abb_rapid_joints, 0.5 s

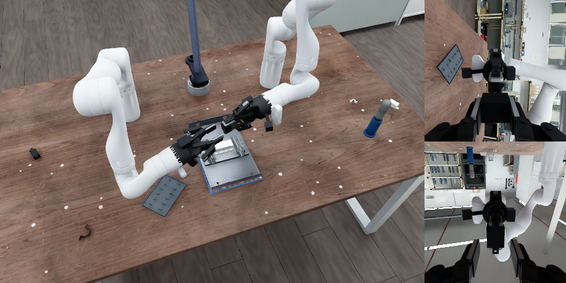R joints -10 64 -4 102 -72 101 -15, 449 -87 218, -20 96 17, -98 -21 0, 41. L joints 16 43 8 132 -111 84 82, 434 -23 229, 20 -97 -17, 4 -16 99, 33. Camera 1131 -336 1096, -58 21 -78, 32 95 1
T_ROB_R: MoveAbsJ [-9.8,64.3,-4.2,101.8,-72.2,101.0,-14.6], vmax, fine, tool0;
T_ROB_R: g_MoveTo 41.3;
T_ROB_L: MoveAbsJ [15.8,43.1,8.3,131.6,-110.6,83.6,82.3], vmax, fine, tool0;
T_ROB_L: g_MoveTo 32.9;

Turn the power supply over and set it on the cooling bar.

T_ROB_R: MoveAbsJ [-18.0,60.6,-1.4,101.8,-62.8,101.0,-21.0], vmax, fine, tool0;
T_ROB_R: g_MoveTo 37.3;
T_ROB_L: MoveAbsJ [15.1,42.6,8.9,132.1,-109.4,83.6,82.6], vmax, fine, tool0;
T_ROB_L: g_MoveTo 0.3;
